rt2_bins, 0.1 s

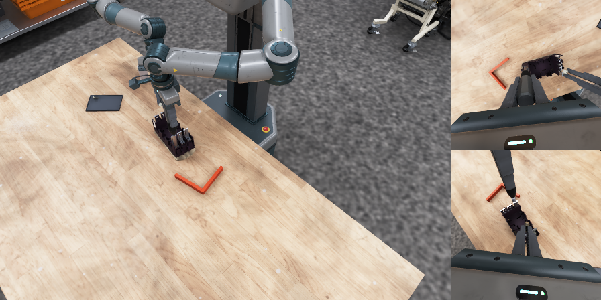R 561 166 177, 34 42 -84, 67 -74 -10, 5. L 610 295 218, -1 1 -100, -26 -97 0, 29. Base. Camera 1005 968 1083, -41 -42 -81, -72 70 0

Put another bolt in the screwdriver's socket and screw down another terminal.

0 129 137 116 127 123 134 255 128 128 128 128 128 128 255 128 128 128
